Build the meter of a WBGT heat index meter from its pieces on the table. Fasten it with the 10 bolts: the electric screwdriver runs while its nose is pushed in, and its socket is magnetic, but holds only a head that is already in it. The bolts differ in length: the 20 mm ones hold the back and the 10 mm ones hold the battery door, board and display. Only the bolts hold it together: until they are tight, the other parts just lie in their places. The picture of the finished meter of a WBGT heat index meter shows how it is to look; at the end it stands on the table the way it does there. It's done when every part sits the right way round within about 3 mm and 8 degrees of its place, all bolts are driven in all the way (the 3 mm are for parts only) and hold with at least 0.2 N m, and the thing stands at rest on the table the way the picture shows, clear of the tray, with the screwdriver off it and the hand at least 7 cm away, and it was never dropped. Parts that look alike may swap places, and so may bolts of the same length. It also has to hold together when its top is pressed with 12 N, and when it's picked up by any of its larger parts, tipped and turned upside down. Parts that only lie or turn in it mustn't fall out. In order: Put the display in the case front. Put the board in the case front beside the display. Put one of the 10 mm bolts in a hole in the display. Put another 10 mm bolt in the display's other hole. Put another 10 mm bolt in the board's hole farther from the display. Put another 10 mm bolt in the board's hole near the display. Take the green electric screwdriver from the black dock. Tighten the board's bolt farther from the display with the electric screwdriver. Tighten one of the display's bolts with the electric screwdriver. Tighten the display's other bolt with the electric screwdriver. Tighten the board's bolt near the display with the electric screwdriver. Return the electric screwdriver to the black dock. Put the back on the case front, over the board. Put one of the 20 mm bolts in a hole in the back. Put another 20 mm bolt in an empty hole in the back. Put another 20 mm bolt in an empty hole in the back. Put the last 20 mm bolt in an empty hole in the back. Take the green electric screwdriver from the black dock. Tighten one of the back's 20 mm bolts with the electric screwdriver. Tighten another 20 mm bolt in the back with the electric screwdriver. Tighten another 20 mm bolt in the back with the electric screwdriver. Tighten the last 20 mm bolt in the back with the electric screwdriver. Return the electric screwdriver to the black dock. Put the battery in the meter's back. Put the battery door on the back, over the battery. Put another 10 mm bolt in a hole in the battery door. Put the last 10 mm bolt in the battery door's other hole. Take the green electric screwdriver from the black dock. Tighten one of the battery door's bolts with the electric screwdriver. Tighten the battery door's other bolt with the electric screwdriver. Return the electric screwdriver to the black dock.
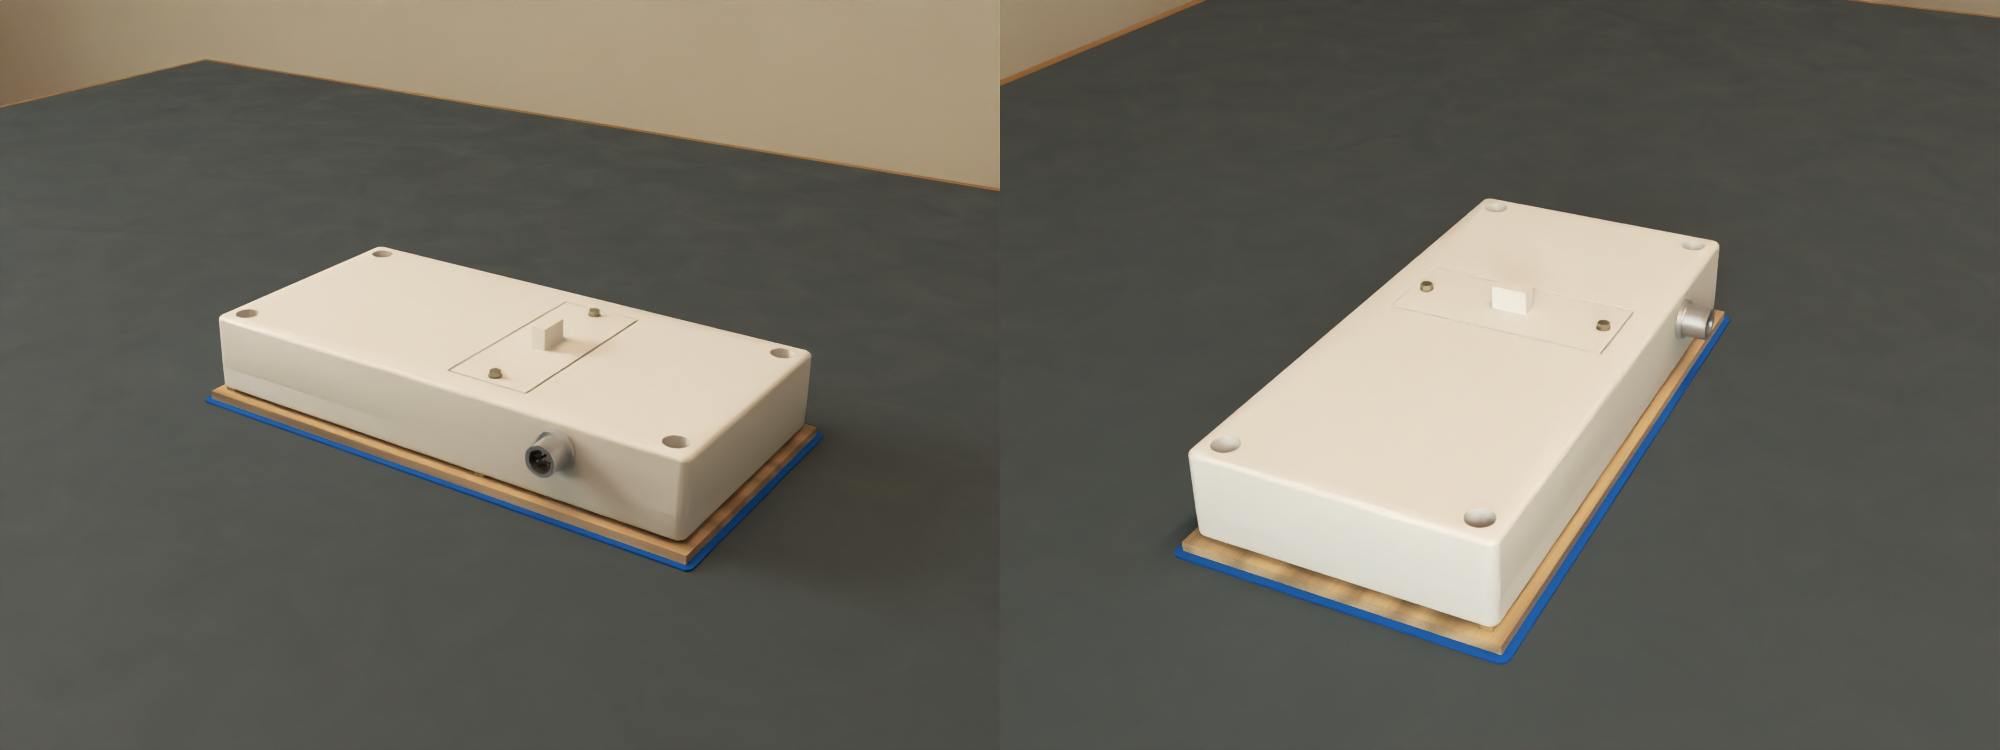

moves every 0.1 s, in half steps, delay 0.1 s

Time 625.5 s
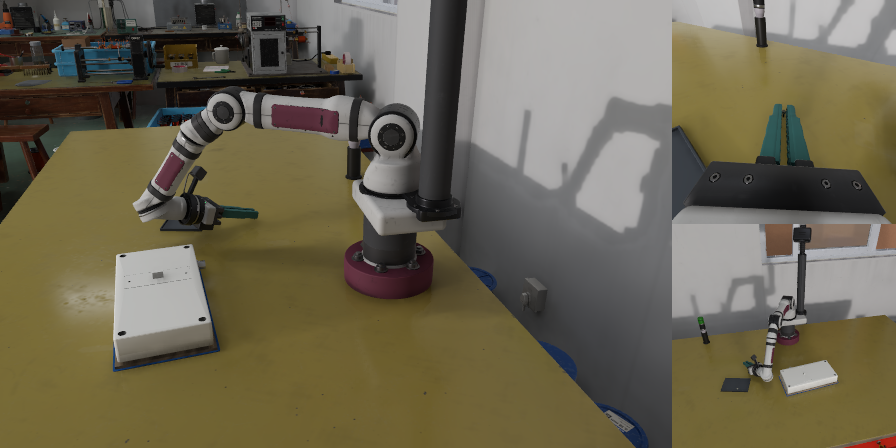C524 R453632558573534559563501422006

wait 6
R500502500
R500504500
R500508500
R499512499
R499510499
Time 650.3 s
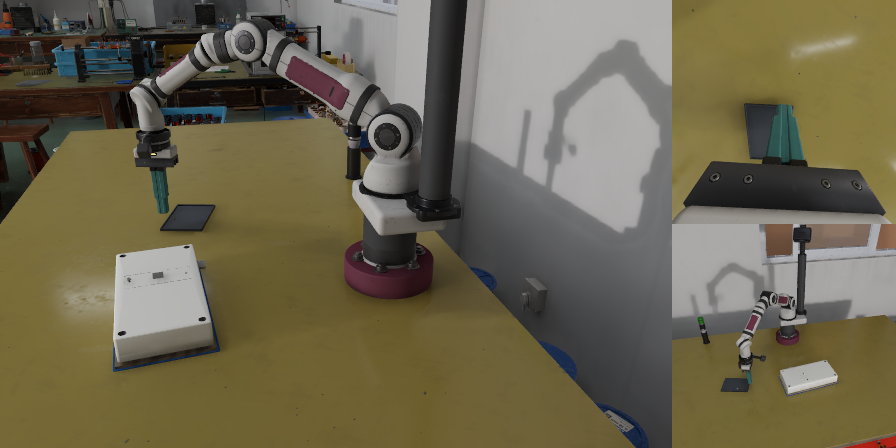C524 R406628540499600501400499498000

R493534582503458503500
R497524551503474500500
R500514527503486500500
hold
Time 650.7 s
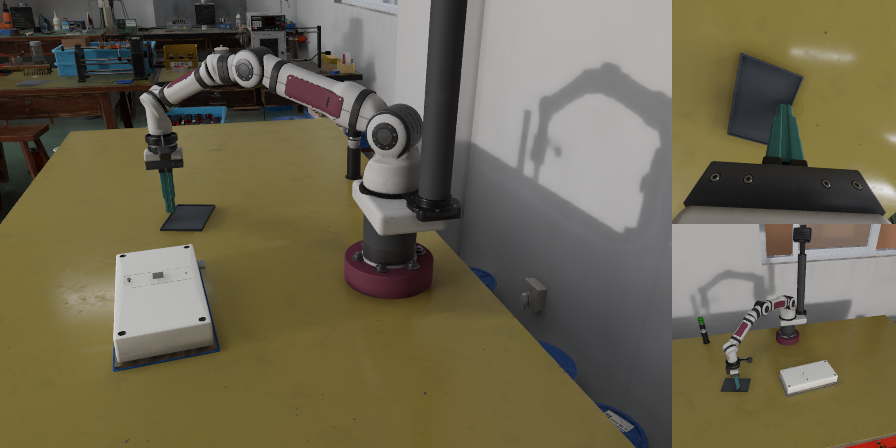C524 R405634555499600502404500473000

R497502503
hold
hold
hold
R500500500
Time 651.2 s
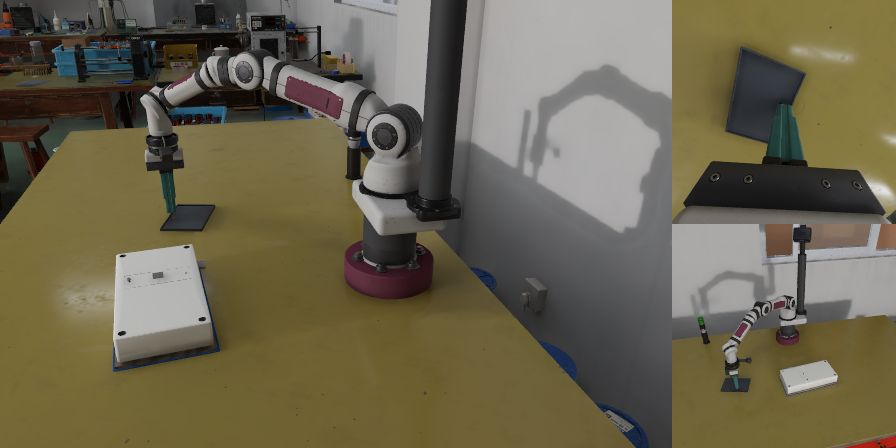C524 R405635556499600502404499472000

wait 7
R500502500
R500506500
R500510500
R500514500
R501516501
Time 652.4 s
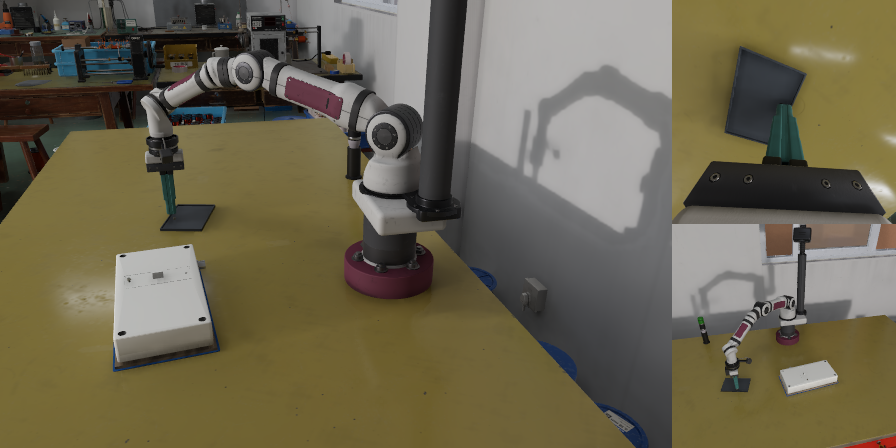C524 R405636556499600502404499472000

R501514501
R501508501
R500504500
R501504501
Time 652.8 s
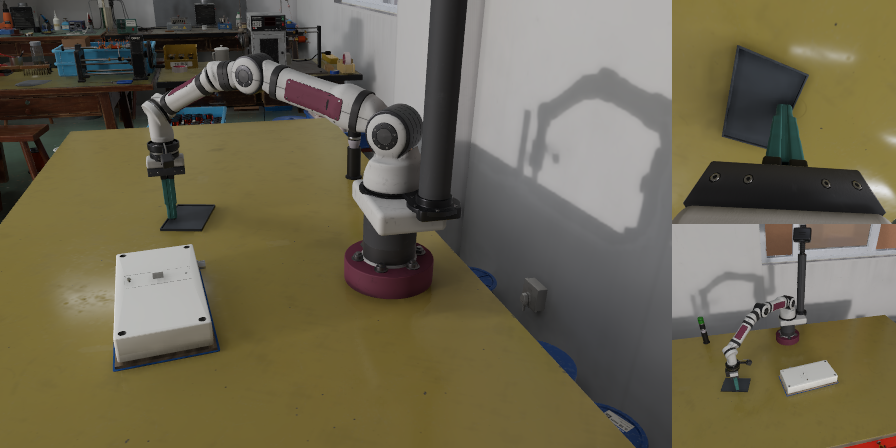C524 R405638557499600502404499472000

R506504500
R510504501
R511504499
R511504499
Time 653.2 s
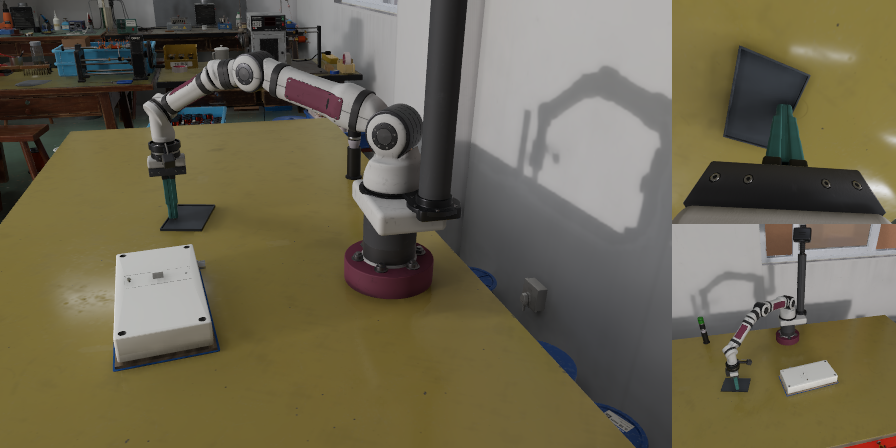C524 R406638557498600502404499472000

R511504499
R510504498
R507504498
R506502500
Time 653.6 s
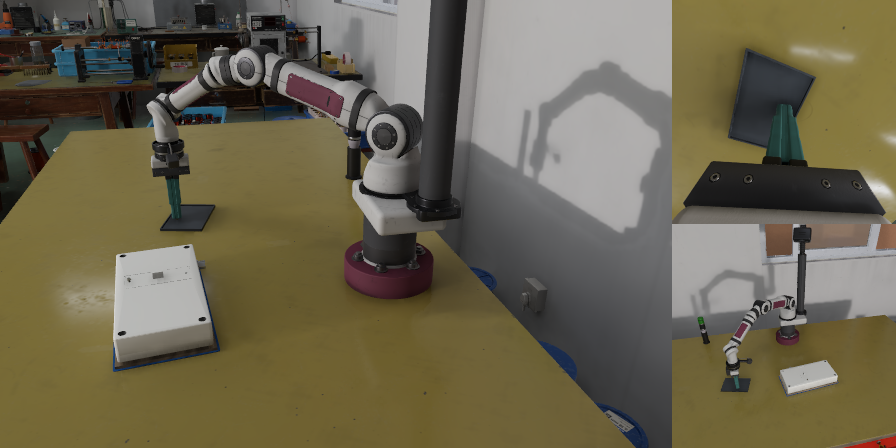C524 R408638557498600503404499472000

R503498500
R500492500500500500514
R496484504507500501508
R493482510513500504512
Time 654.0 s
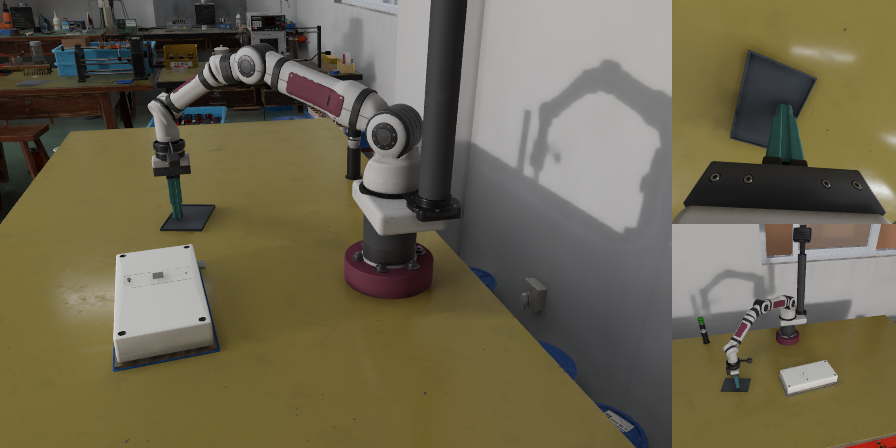C524 R408637556498600502404499472000

R493486510516500504500
R495490509513500504500
hold
R499498501503500500500
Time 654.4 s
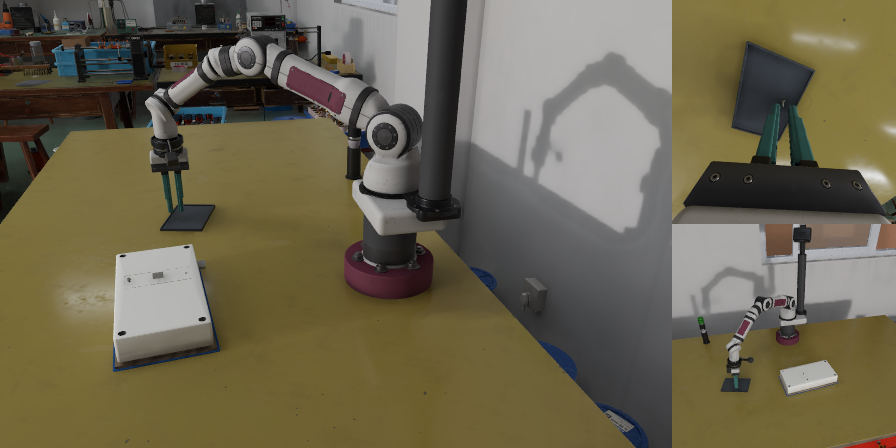C524 R407635559496599512404499472012

hold
hold
hold
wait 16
R503502497500496500500
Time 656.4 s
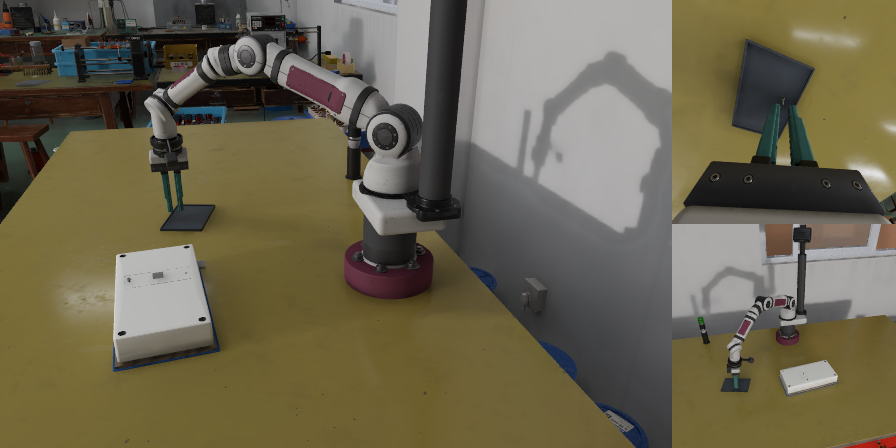C524 R407634559496599513404500472012

R505504491500492500500
R507510490500492500500
R507514490500492500500
R505518491500494500500
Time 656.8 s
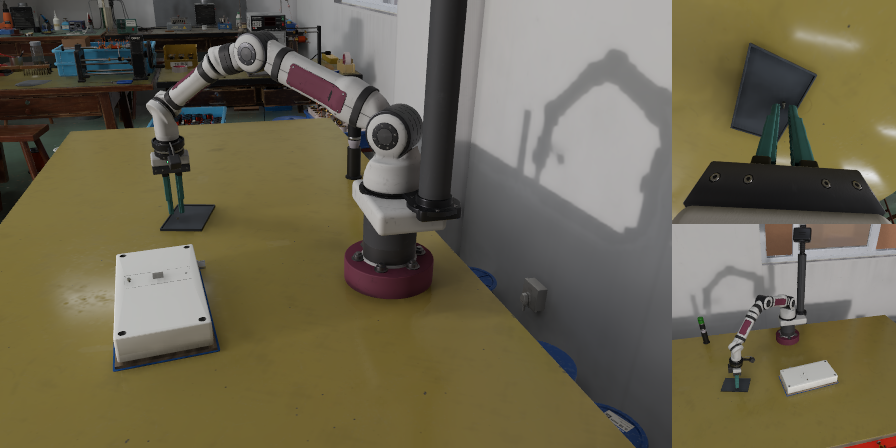C524 R408636557495599513406500467012

R501518496
R501518499
R500514500
hold
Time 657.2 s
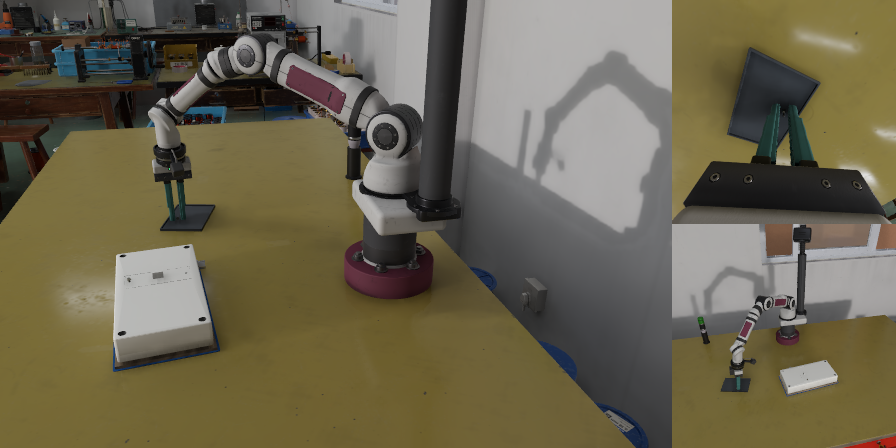C524 R408639557495599513406500465012

hold
R500502500500500500488
hold
hold
hold
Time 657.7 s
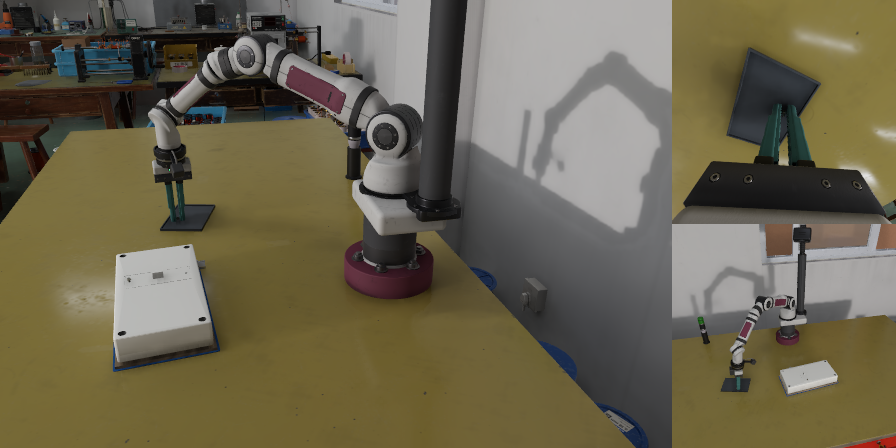C524 R408640557495599513406500465006

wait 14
R500500500
R500492500
R503482500499500501500
R504476498493504502500
R514476499485512502500
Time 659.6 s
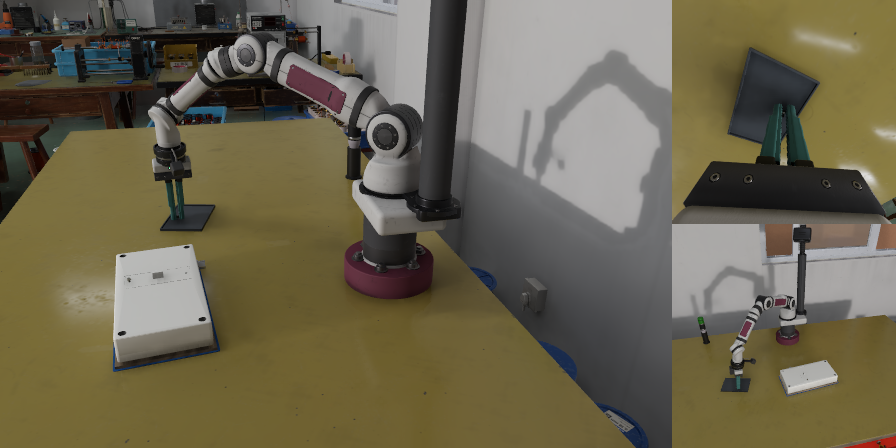C524 R408638557494599513406499465006

R530478500468522506500
R547480499452532511500
R557480500440540513500
R561482501436544514500
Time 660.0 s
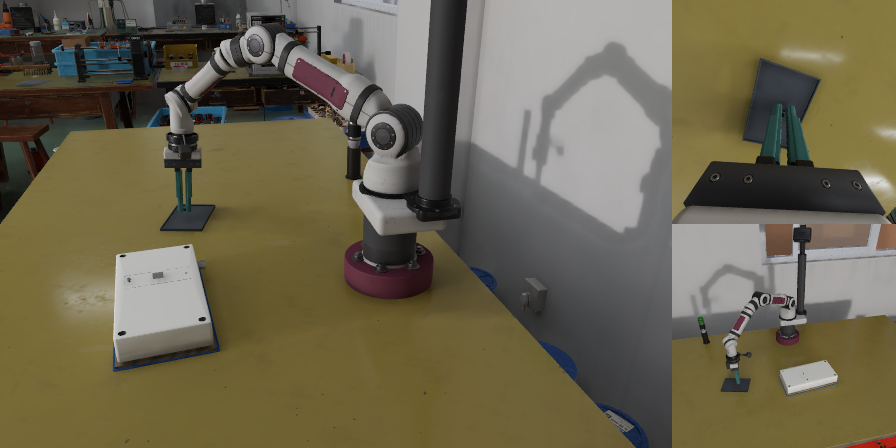C524 R414634556490599493403489480006

R560486503433546514500
R558492504433546514500
R560498506433546514500
R560504509433546514500
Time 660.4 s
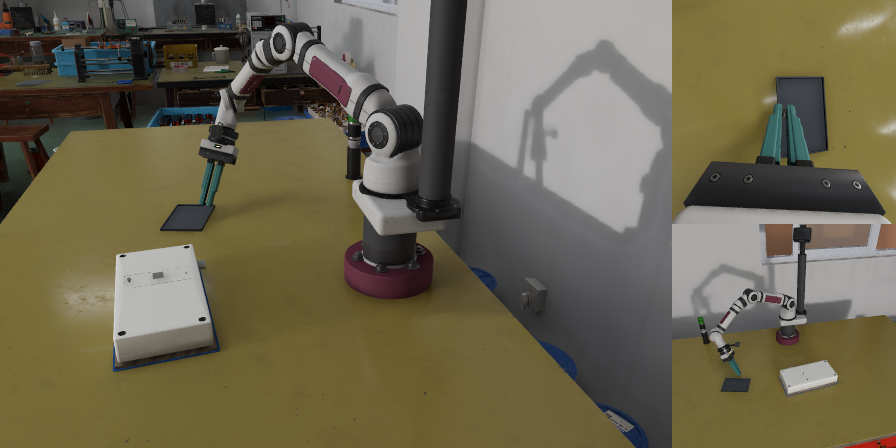C524 R425630554472585456404479520006

R557510511433546514500
R553516513436544514500
R550518513441540514500
R542516511452532511500
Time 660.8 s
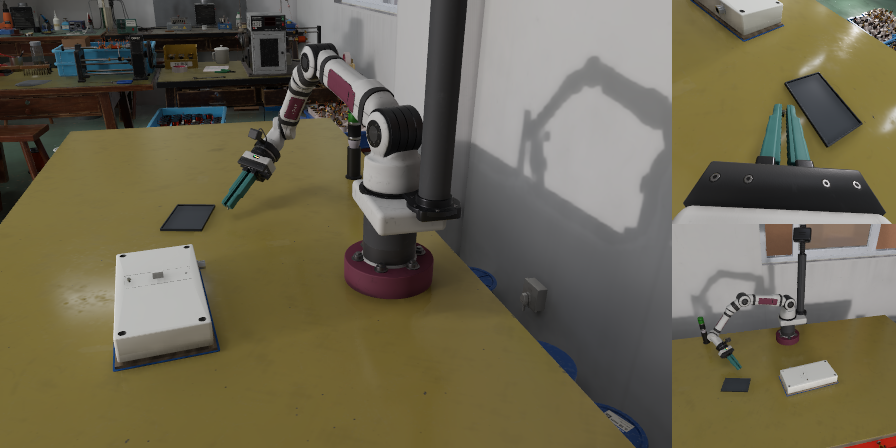C524 R436631555446554435419489558006

R527512509469522507500
R513506504486510503500
R504502501
R500500500497500500500
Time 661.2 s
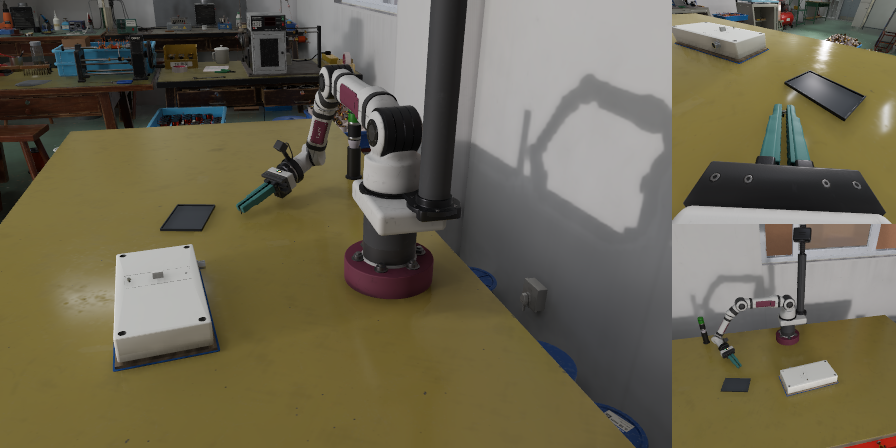C524 R442632557432535435431500572006

R500500500
R500500500500500500500
hold
hold
